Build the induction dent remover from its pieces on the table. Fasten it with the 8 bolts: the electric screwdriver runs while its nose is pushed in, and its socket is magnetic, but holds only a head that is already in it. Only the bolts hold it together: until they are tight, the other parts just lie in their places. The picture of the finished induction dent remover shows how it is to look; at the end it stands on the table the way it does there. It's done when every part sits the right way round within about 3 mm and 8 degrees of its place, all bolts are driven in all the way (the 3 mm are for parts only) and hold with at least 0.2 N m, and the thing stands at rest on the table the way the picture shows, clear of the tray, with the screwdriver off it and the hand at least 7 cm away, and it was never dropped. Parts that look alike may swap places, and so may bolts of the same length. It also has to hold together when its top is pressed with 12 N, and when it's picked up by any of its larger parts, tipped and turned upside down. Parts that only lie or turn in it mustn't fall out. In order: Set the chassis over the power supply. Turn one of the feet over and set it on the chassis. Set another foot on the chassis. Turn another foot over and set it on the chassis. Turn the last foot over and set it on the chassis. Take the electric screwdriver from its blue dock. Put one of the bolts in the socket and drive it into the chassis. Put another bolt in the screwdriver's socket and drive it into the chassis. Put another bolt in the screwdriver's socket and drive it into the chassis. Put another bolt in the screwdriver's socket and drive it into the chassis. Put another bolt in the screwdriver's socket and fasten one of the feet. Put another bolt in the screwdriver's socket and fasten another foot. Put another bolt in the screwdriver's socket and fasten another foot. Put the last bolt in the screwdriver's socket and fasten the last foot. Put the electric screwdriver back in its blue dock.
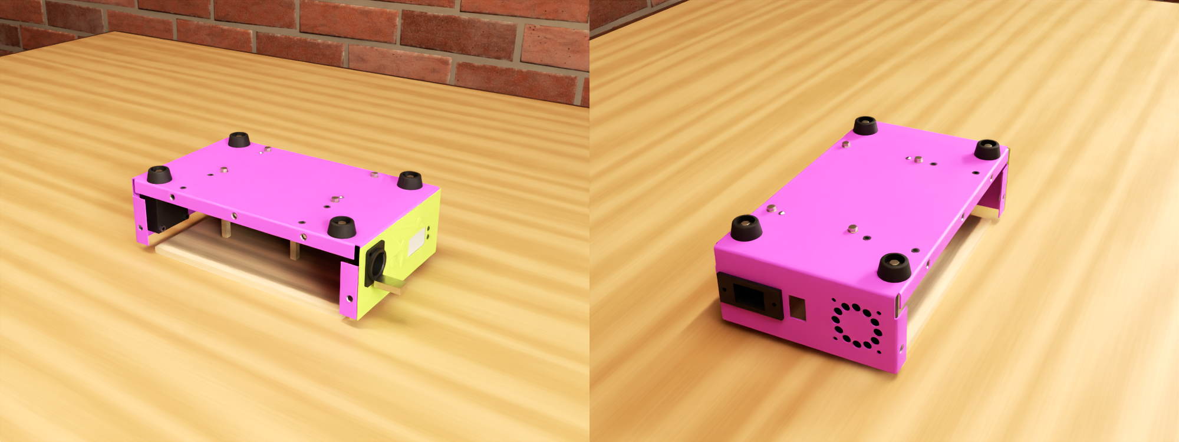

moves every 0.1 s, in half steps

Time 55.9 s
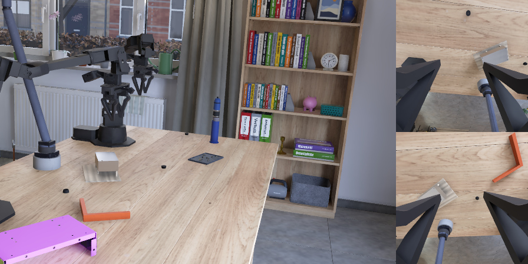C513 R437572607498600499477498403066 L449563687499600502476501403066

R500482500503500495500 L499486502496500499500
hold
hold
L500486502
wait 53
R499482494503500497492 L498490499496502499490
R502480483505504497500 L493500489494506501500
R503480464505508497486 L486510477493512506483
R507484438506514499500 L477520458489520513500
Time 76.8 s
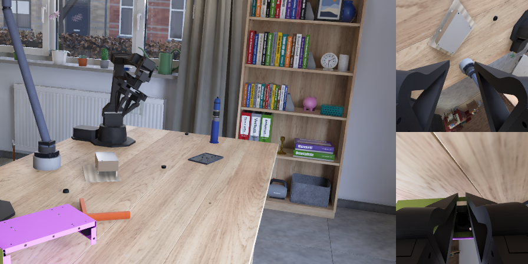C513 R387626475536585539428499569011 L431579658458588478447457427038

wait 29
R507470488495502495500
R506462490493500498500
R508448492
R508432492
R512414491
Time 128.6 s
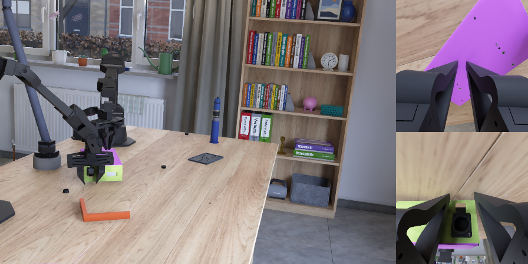C513 R415632618489591540405503468037 L422612651503600497440500420012

R522442499
R524428490506502492500
R526420479
R521420460504502491500
R514426439501502489500
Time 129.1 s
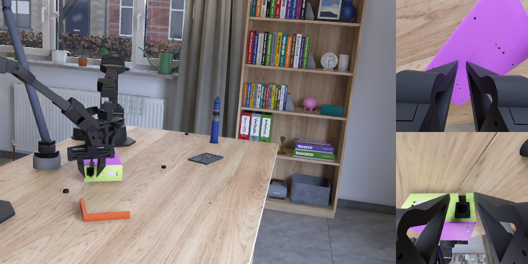C513 R417624614489591541405503468037 L422612651503600497440500420012

R509440413499504488500
R502458390497504486495
R497474373496504484500
R492484362494504483500
R488490354491502482500
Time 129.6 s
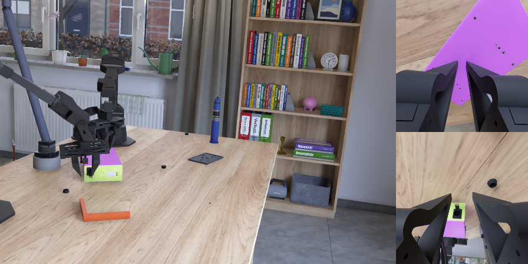C513 R417618594497592538405509469032 L422612651503600497440500420012

R486494353491502482500
R487496351489502482500
R489498350487502483500
R493498349485502483500
R495498349484500485500
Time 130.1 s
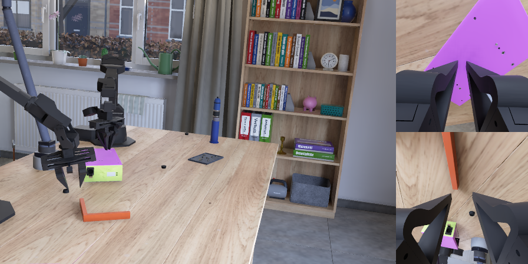C513 R415618564507595531407517469032 L422612651503600497440500420012

R495500347484500487500
R491500348483500488500
R479500349481502490500
R467498352482502492500
R452498355480500495500
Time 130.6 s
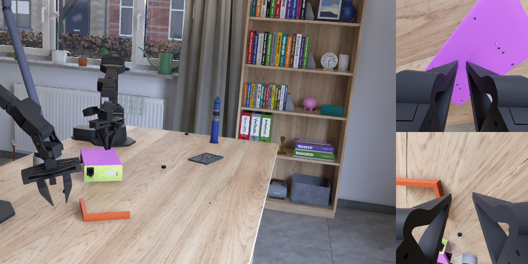C513 R412620534513597520408519466032 L422612651503600497440500420012

R440500360481500497500
R426500368482500500500
R415498375482500502500
R406498379483500504500
R403498384485500506500
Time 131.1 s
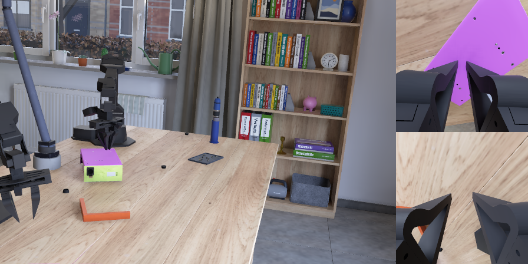C513 R398621508512599508409514462032 L422611651503600497440500420012

R398496389485500508500
R395494392488500509500
R396490390490500509500
R397486385492500508500
R398486381492500510500
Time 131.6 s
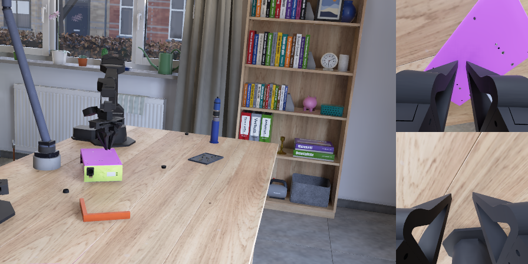C513 R377621488506600502408506460032 L422611651503600497440500420012

R400488379494500510500
R404492386494500510500
R408498397496500507500
R419504413
R431510429495500503500
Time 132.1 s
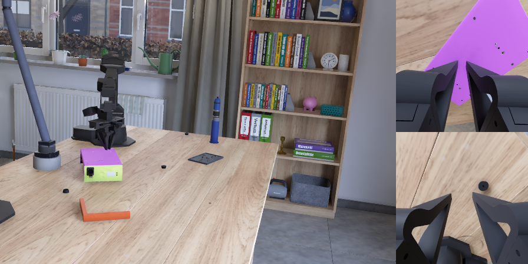C513 R359621469500600501408500460032 L422611651503600497440500420012

R447518451497500503500
R465526474499500502500
R479526489
R486522493
R489518499
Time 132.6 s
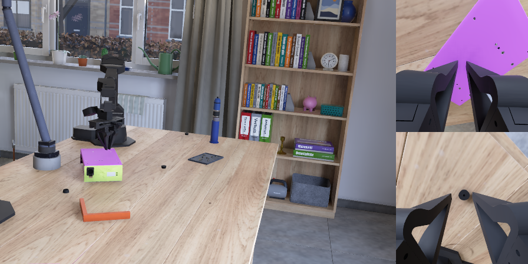C513 R352627464498600501408499460032 L422611651503600497440499420012

R491512498
R494506500
hold
R496500499
hold
hold
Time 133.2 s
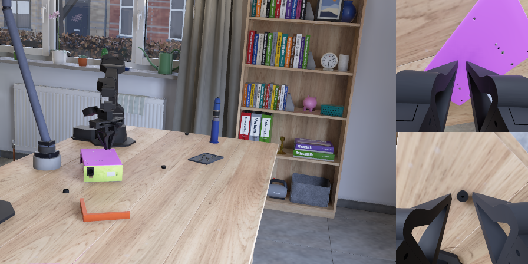C513 R351629464498600501408499460032 L422611651503600497440499420012

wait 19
R497500497
R496504499
R496508499
R494510500
R494512500
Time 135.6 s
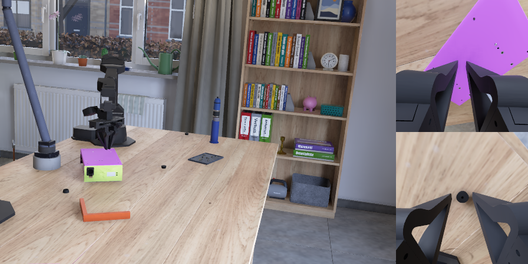C513 R351630464498600501408499460032 L422611651503600497440499420012

R492512502
R494510501
R494508501
hold
hold
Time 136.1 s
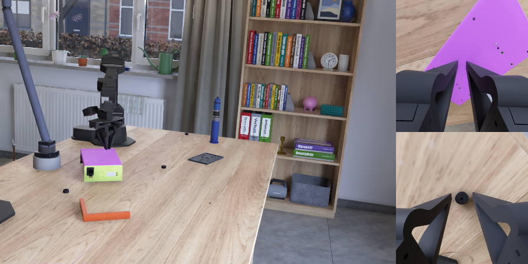C513 R351632465498600501408499460032 L422611651503600497440499420012

hold
hold
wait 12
R495498497498500500478
hold
hold
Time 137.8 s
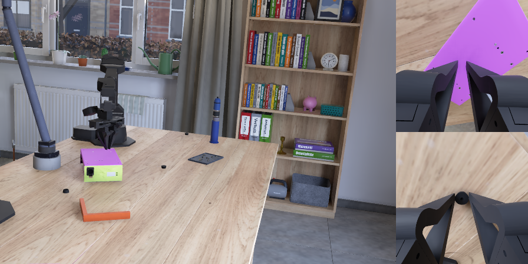C513 R350632465498600501408499460020 L422611651503600497440499420012

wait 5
R497490495
R498476490494500501500
R497462486
R499448486492500500500
R500444484
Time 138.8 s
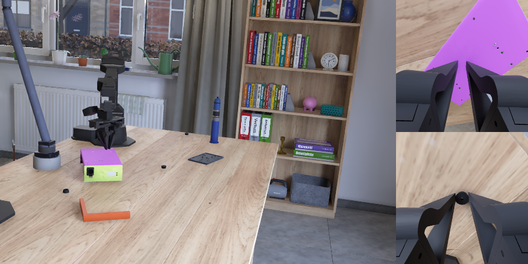C513 R350630465498600502408499460019 L422611651503600497440499420012

R502448483
R502458485
hold
hold
hold
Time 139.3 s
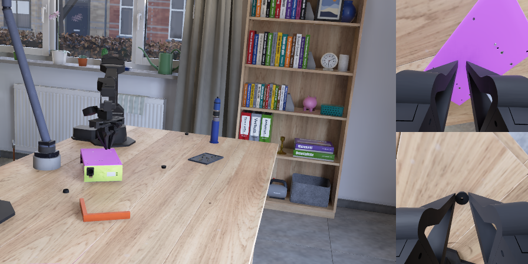C513 R350626465498600501408499460019 L422611651503600496440499420012

hold
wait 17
L498468492492500500506
R509484494494498500500 L499468496491500504500
R520488505495494497500 L497466503492498510513
R540490519496490493500 L494466508493496520500
